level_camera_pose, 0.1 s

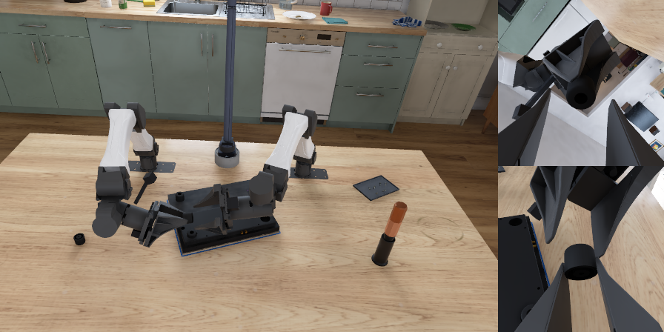R -137 677 695, 94 34 -5, 4 -26 -97, 28. L -99 676 698, -99 14 -6, 12 51 -85, 56. Camera 850, 3 58 81, 100 -5 0
R466669424594534495504474403028 L475669424401514494512551415056

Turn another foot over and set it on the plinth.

R466669424594534495504474403026 L474669424401513494512551415056
